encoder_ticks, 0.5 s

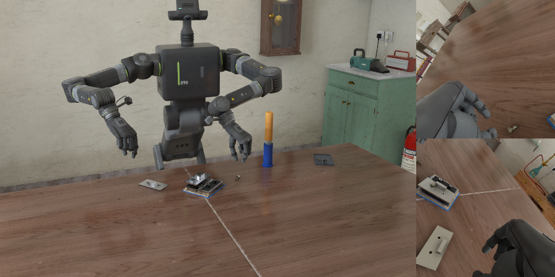R joints 56 71 -52 97 86 -57 -11, 500 -367 152, 0 1 -100, 85 52 1, 18, tips 15 24 125, 15 69 125, 6 44 74, -9 40 66, -21 39 60. L joints 85 13 -100 85 49 -93 114, 542 54 86, -1 0 -100, -78 -62 1, 7, tips 15 -31 124, 16 -63 125, 6 -43 74, -10 -40 66, -21 -39 59. Torso joints 278. Base. Camera 1864 -495 671, -90 29 -33, 31 95 -2
2680,2857,1459,3156,3025,1398,1921,18,15,24,125,15,69,125,6,44,74,-9,40,66,-21,39,60,3016,2197,913,3012,2611,992,3351,7,15,-31,124,16,-63,125,6,-43,74,-10,-40,66,-21,-39,59,278,0,0,2048

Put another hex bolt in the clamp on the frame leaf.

2680,2858,1459,3156,3025,1398,1921,18,15,24,125,15,70,125,6,44,74,-9,40,66,-21,39,59,2994,2178,907,2983,2594,998,3366,7,14,-31,124,16,-63,125,6,-43,74,-10,-40,67,-21,-39,59,278,0,0,2048
